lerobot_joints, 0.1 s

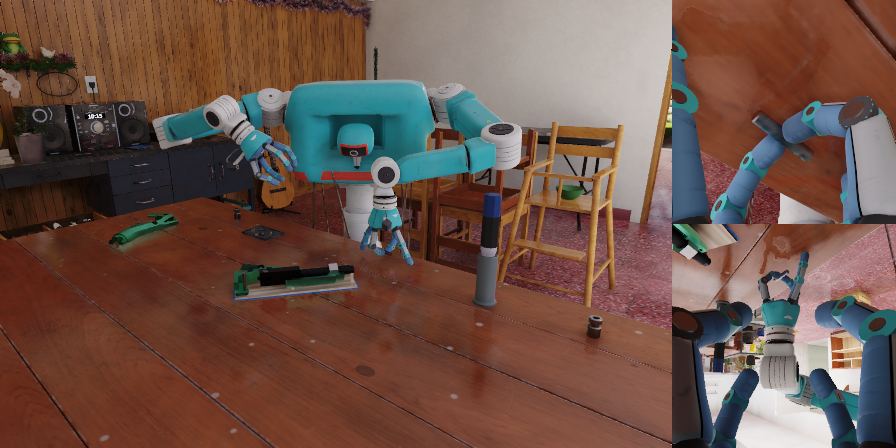R joints 50 67 -37 122 -72 64 103, 389 -152 989, 0 71 -70, -71 50 50, 58, tips 0 -36 123, 35 0 124, 0 36 123, -35 0 123. L joints 69 37 -79 104 -108 81 44, 398 106 781, 0 0 -100, 78 -62 0, 4, tips 0 8 111, 83 0 119, 0 -9 111, -76 0 122. Torso joints 406. Base. Camera 1515 171 1216, -94 -16 -30, -16 99 -2
{"right_j1.pos": 50.5, "right_j2.pos": 67.1, "right_j3.pos": -37.5, "right_j4.pos": 121.6, "right_j5.pos": -71.8, "right_j6.pos": 64.0, "right_j7.pos": 102.7, "right_grip.pos": 46, "right_thumb_x.pos": 0.0, "right_thumb_y.pos": -35.7, "right_thumb_z.pos": 123.0, "right_index_x.pos": 35.3, "right_index_y.pos": 0.0, "right_index_z.pos": 123.5, "right_middle_x.pos": 0.0, "right_middle_y.pos": 35.6, "right_middle_z.pos": 123.3, "right_ring_x.pos": -35.4, "right_ring_y.pos": 0.0, "right_ring_z.pos": 123.1, "left_j1.pos": 69.3, "left_j2.pos": 36.5, "left_j3.pos": -79.1, "left_j4.pos": 104.3, "left_j5.pos": -107.8, "left_j6.pos": 81.0, "left_j7.pos": 43.8, "left_grip.pos": 3, "left_thumb_x.pos": 0.0, "left_thumb_y.pos": 8.2, "left_thumb_z.pos": 110.5, "left_index_x.pos": 83.0, "left_index_y.pos": 0.0, "left_index_z.pos": 118.8, "left_middle_x.pos": 0.0, "left_middle_y.pos": -8.7, "left_middle_z.pos": 110.5, "left_ring_x.pos": -75.9, "left_ring_y.pos": 0.0, "left_ring_z.pos": 121.8, "t1.pos": 406.0, "forward.pos": 0.0, "left.pos": 0.0, "turn_left.pos": 0.0}

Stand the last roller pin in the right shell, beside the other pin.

{"right_j1.pos": 50.5, "right_j2.pos": 67.1, "right_j3.pos": -37.5, "right_j4.pos": 121.6, "right_j5.pos": -71.8, "right_j6.pos": 64.0, "right_j7.pos": 102.6, "right_grip.pos": 46, "right_thumb_x.pos": 0.0, "right_thumb_y.pos": -34.9, "right_thumb_z.pos": 123.0, "right_index_x.pos": 34.7, "right_index_y.pos": 0.0, "right_index_z.pos": 123.5, "right_middle_x.pos": 0.0, "right_middle_y.pos": 36.1, "right_middle_z.pos": 123.3, "right_ring_x.pos": -34.8, "right_ring_y.pos": 0.0, "right_ring_z.pos": 123.0, "left_j1.pos": 70.0, "left_j2.pos": 36.8, "left_j3.pos": -78.5, "left_j4.pos": 104.8, "left_j5.pos": -107.0, "left_j6.pos": 81.7, "left_j7.pos": 44.0, "left_grip.pos": 0, "left_thumb_x.pos": 0.0, "left_thumb_y.pos": 3.9, "left_thumb_z.pos": 107.3, "left_index_x.pos": 85.5, "left_index_y.pos": 0.0, "left_index_z.pos": 117.5, "left_middle_x.pos": 0.0, "left_middle_y.pos": -1.0, "left_middle_z.pos": 105.0, "left_ring_x.pos": -75.5, "left_ring_y.pos": 0.0, "left_ring_z.pos": 122.0, "t1.pos": 406.1, "forward.pos": 0.0, "left.pos": 0.0, "turn_left.pos": 0.0}
